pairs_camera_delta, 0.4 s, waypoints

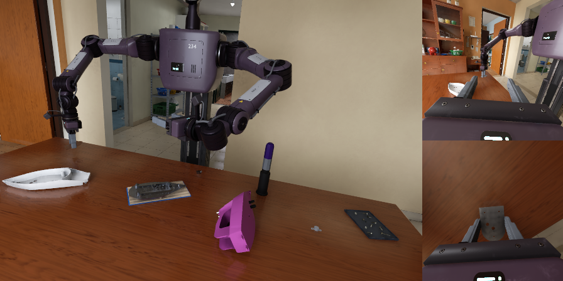R -676 16 1152, -9 94 32, -61 -30 73, 53. L -148 -72 768, -75 -28 60, 66 -19 73, 67. Base. Camera 493, 8 -94 -32

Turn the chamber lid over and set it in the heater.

R: position x=+83 y=-10 z=-69 rotation rx=-13.7 ry=+2.7 rz=-10.0 grip=-10 | L: position x=-20 y=+115 z=+4 rotation rx=-0.4 ry=-0.4 rz=-0.1 grip=-46 | base forward=+0 left=+0 turn_left=+0.0
